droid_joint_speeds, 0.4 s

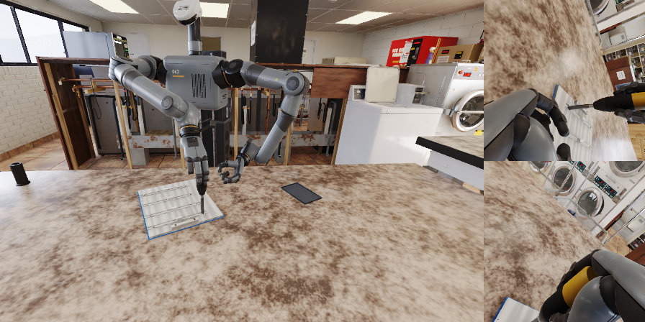R joints 92 10 -92 62 -111 43 -128, 545 234 911, 1 3 -100, 83 56 3, 27, tips 17 27 123, 26 71 124, 6 69 123, -14 42 56. L joints 44 82 -121 111 -80 -62 -83, 391 237 853, 65 -76 5, -63 -50 59, 1, tips 17 -34 108, 25 -59 109, 6 -44 75, -13 -40 66. Torso joints 676. Base. Camera 1150 526 1245, -90 -23 -38, -26 97 2

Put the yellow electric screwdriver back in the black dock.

[0.08, 0.08, 0.05, 0.09, 0.06, 0.07, -0.02, 0.88, 0.000, 0.000, 0.000, 0.000, 0.000, 0.000, 0.000, 0.000, 0.000, 0.000, 0.000, 0.000, 0.00, 0.00, 0.00, 0.00, 0.00, 0.00, 0.00, 0.99, 0.000, 0.000, 0.000, 0.000, 0.000, 0.000, 0.000, 0.000, 0.000, 0.000, 0.000, 0.000, 0.001, 0.000, 0.000, 0.000]
